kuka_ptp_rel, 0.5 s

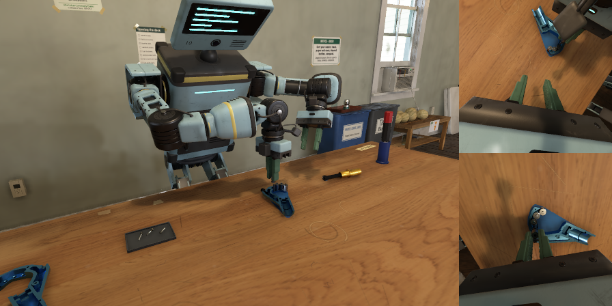R joints 104 6 -79 85 73 -97 -19, 492 36 823, 0 0 -100, 99 11 0, 13. L joints 106 59 -75 121 -96 69 -7, 489 193 892, 23 -38 -89, -91 -40 -7, 33. Torso joints 357. Base. Camera 1115 -438 1143, -85 44 -29, 47 88 -5

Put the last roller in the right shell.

R: GRIP(0.0)
L: PTP_REL {A1 -0.07, A2 -1.51, A3 0.23, A4 -4.82, A5 -0.36, A6 7.44, A7 31.86}
